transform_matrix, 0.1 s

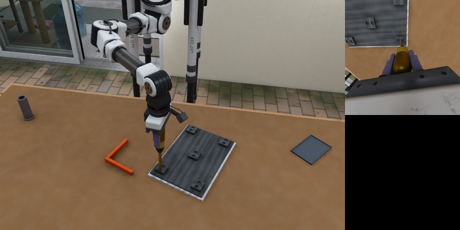R 833 135 945, 0 0 -100, 99 -13 0, 35. Base. Camera 1552 299 1671, -75 -13 -64, -17 98 1
matrix: 0.132 0.991 0.001 0.833 0.991 -0.132 0.003 0.135 0.003 0.001 -1.000 0.945; gripper: 0.035
base: 0.000 0.000 0.000

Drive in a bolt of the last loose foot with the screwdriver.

matrix: 0.132 0.991 0.001 0.832 0.991 -0.132 0.003 0.135 0.003 0.001 -1.000 0.947; gripper: 0.001
